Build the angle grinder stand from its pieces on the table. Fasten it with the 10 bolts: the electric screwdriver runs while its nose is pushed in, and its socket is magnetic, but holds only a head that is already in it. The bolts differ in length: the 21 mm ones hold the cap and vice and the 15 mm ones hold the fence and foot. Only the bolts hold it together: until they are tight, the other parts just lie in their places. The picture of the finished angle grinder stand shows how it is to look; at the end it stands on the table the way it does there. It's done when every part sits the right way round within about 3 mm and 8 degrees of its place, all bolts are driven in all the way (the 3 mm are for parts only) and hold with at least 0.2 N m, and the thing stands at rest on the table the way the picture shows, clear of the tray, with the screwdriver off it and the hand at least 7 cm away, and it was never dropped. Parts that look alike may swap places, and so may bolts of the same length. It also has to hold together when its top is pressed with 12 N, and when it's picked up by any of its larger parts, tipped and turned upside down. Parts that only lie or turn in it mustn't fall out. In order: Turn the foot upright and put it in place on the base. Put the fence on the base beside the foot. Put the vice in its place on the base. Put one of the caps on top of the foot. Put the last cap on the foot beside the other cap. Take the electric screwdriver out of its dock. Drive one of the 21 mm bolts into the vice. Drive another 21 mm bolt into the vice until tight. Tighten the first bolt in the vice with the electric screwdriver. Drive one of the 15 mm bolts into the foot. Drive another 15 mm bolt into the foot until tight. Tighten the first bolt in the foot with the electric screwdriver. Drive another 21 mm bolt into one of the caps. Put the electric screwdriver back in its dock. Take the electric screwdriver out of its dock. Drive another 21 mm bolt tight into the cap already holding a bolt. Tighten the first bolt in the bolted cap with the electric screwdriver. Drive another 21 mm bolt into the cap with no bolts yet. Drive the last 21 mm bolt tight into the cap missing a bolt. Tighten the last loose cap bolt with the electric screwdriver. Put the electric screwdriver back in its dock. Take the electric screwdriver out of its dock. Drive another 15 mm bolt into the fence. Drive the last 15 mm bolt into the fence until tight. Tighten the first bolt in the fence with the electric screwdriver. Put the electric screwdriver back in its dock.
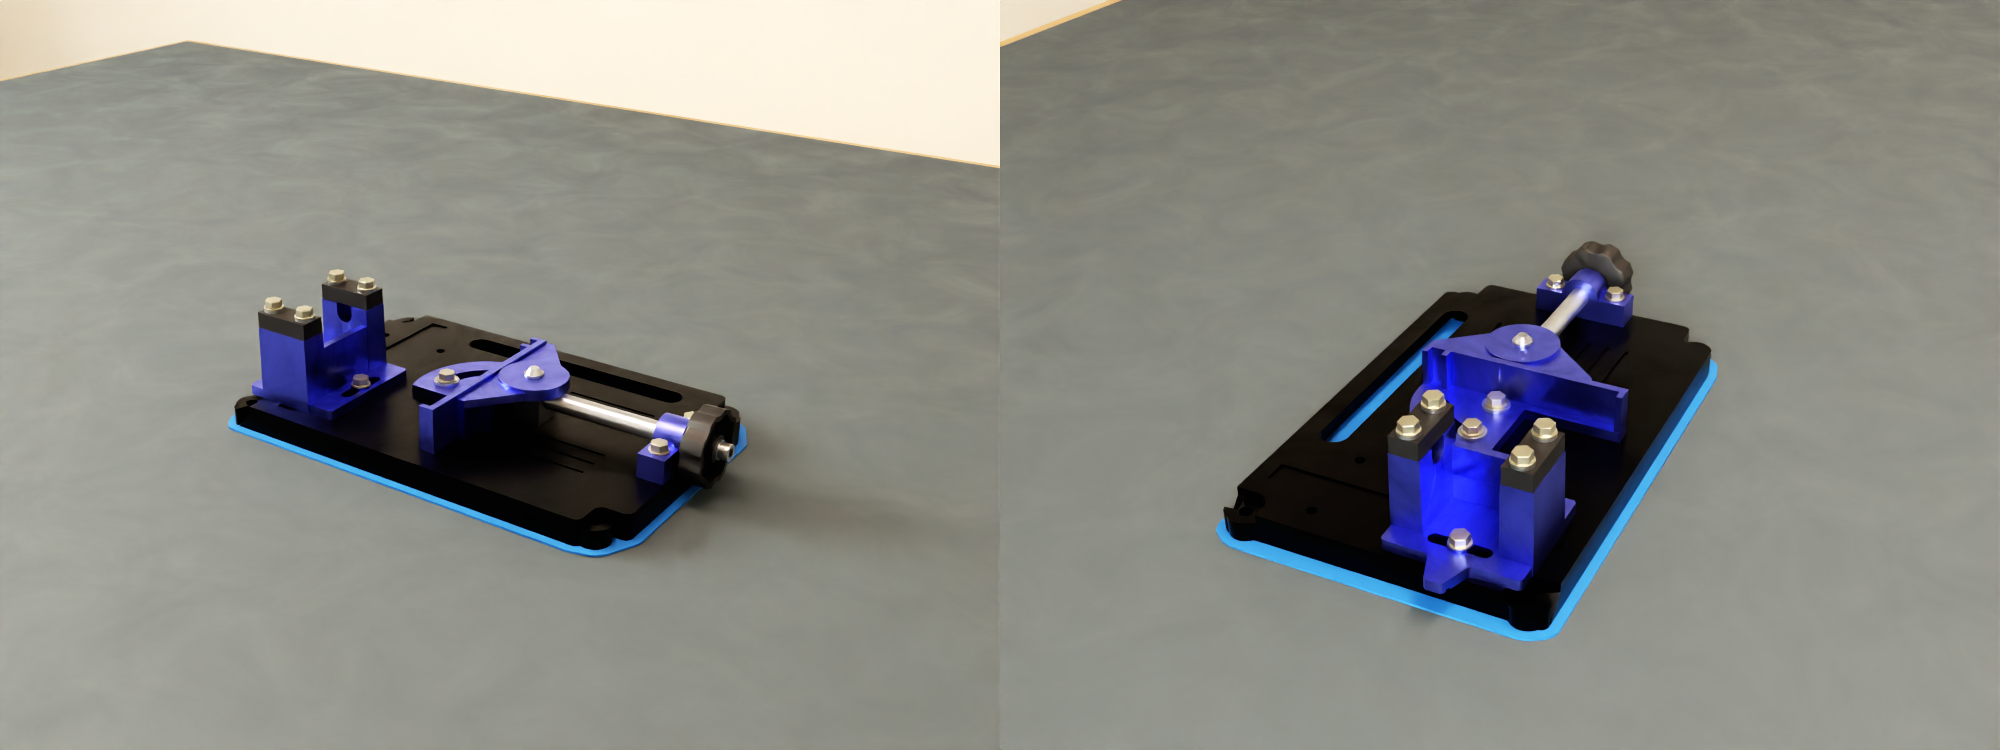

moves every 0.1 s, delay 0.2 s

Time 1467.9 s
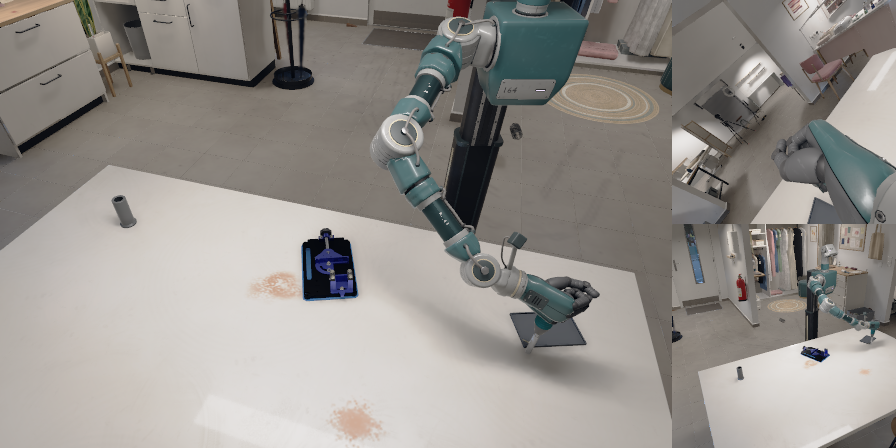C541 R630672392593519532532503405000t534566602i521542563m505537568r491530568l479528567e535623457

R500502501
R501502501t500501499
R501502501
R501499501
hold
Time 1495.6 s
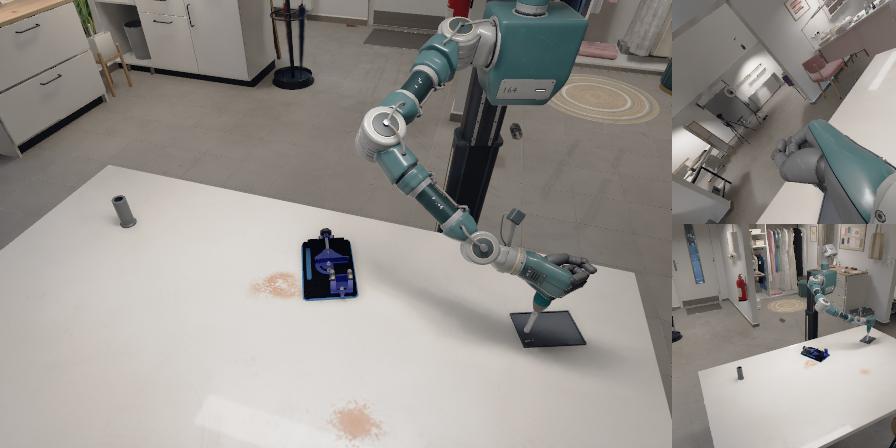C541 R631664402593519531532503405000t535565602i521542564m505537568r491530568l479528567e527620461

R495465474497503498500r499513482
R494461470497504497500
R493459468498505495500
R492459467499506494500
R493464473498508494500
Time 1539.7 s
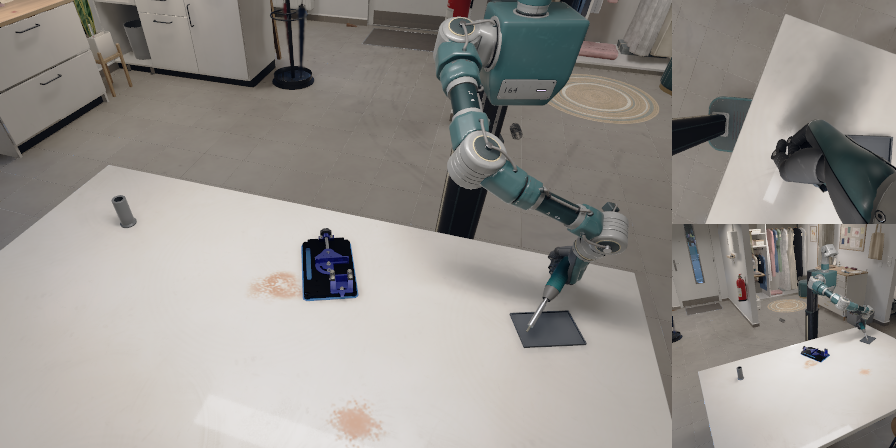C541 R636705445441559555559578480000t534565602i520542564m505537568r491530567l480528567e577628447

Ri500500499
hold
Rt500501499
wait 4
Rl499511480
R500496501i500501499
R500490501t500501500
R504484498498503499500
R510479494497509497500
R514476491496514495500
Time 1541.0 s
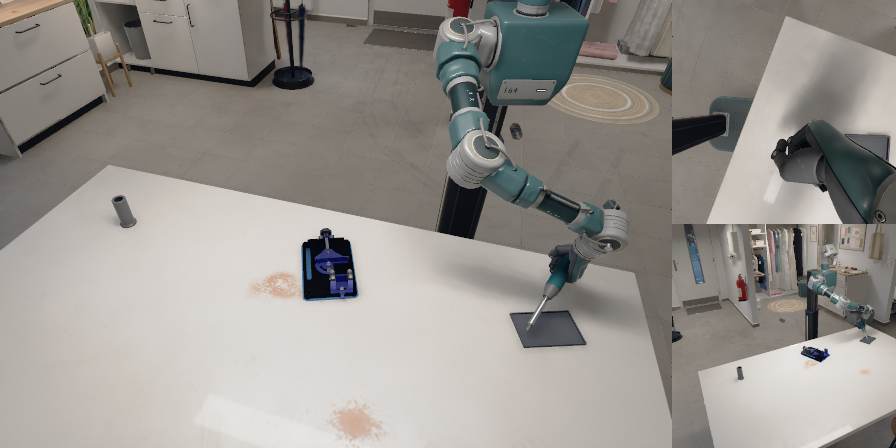C541 R636702445442560556559578479000t535566602i521542563m505537568r491530567l480528567e576626446

R514476489495517493500
R511477488495518493500l498510480
R508479487496518493500
R506479486496518493500
R504480486495518493500
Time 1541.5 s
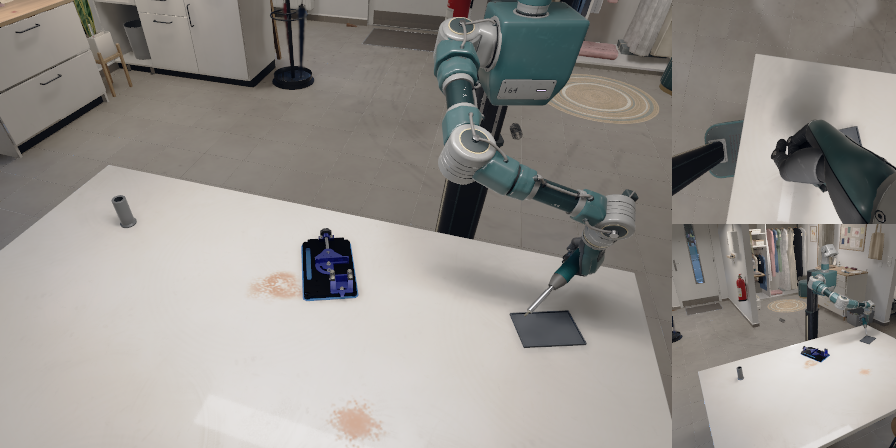C541 R643691439467568565559569458000t535566602i521542563m505537568r491530567l480528567e568622445

R501480485495518494500t499500499
R498481484495518495500
R495481483496519495500
R493483484496519494500
R490483484495518494500e474493506
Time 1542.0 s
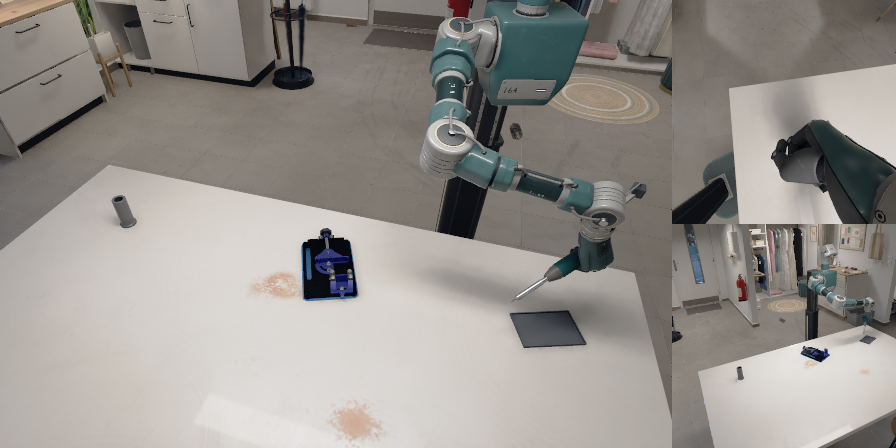C541 R644682431496575566549559436000t534565601i521542563m505537568r491530567l480528567e557620447

R487484483495518495500t500501500m500505488
R484483482495518495500l499511480
R482483483496519495500
R480482484495519495500i499500500
R478482484495518496500
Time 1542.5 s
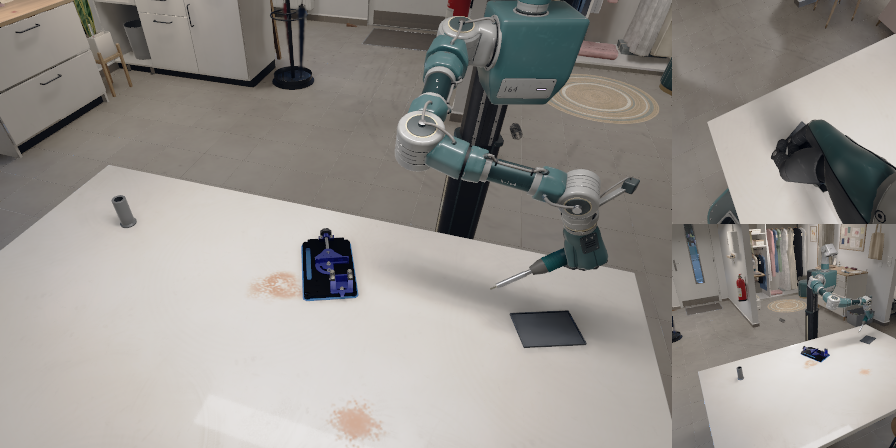C541 R638674421525578557531550419000t534565602i521542563m506537568r491530567l480528567e543617451

R475483485495518496500e471492514
R472483485495518495500
R468483487494518495500
R466484489494518495500i500499500
R464484491494518495500
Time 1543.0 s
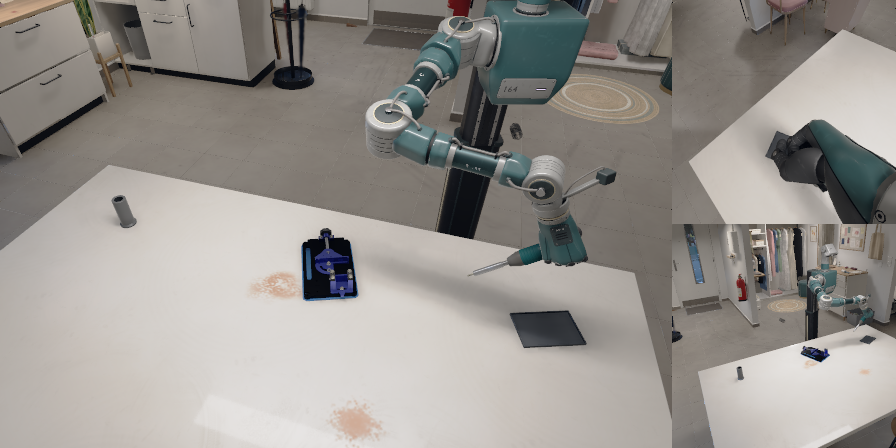C541 R625665413549578539508540409000t534565602i521542563m506537568r491530567l480528567e527614459

R462484493494517495500t500500501e468493527
R459482494493517495500
R456482495492517495500
R454482497492517495500t500501499
R451483500491516494500
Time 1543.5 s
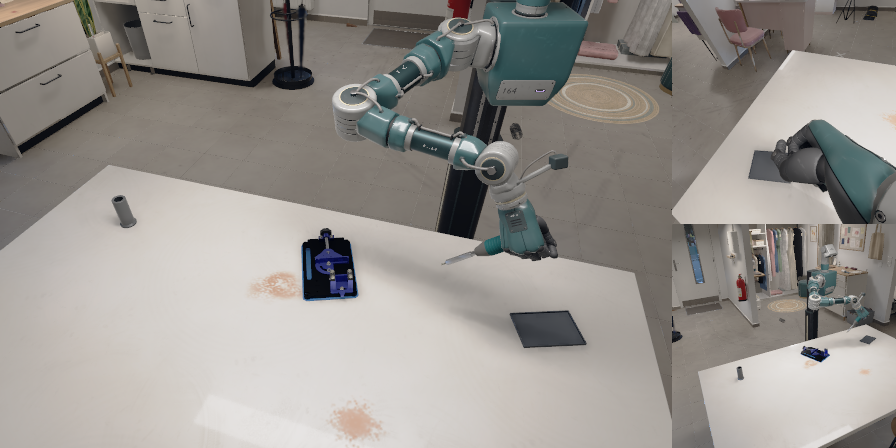C541 R605657408566574512483530406000t535565603i521542564m506537568r491530567l480528567e510612475

R450482504491515494500e471487547
R449483508491513494500m499505488l498511481
R449484511491512494500
R449487514490511494500
R449487517490510494500t499501499i500501500
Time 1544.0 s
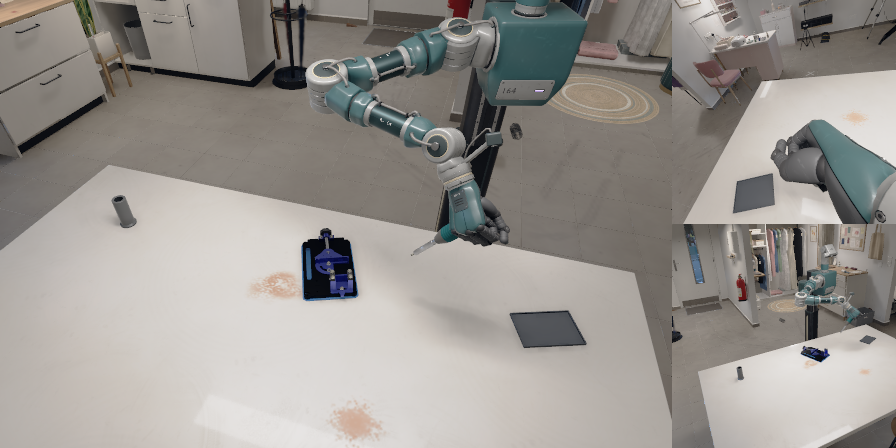C541 R579648408574565483463518409000t535565602i521542564m505537568r491530567l480528567e496606499

R451488520490508494500
R452489522490506494500
R452492523490504494500
R452494525490502494500t500501499
R454496528491500493500
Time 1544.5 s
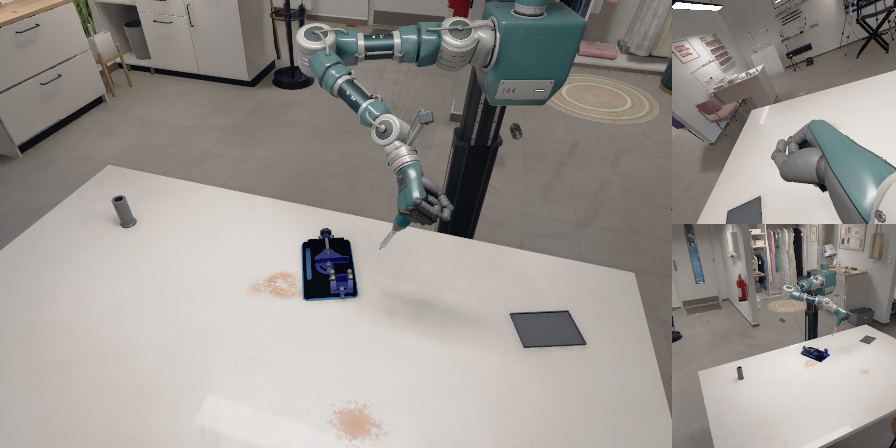C541 R554642417578551462453507412000t534565602i521542564m505537568r491530567l480528567e491594527

R456499530492498493500
R457503530492496492500i500499500
R457507529493493492500
R457511529494490492500
R459517527496487492500
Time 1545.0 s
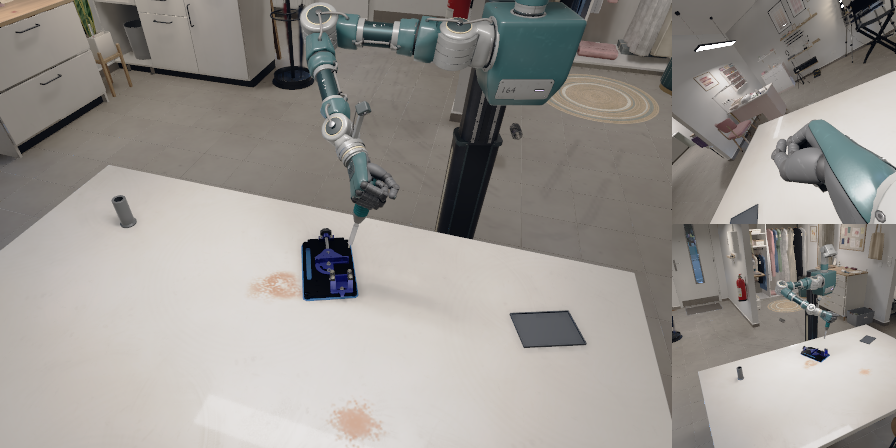C541 R530642431585533460457501410000t534566601i521542564m505537568r491530567l480528567e494591545

R464523523498485491500
R474526515500485492500
R486528508501489495500
R497525503500494498500
R502521501
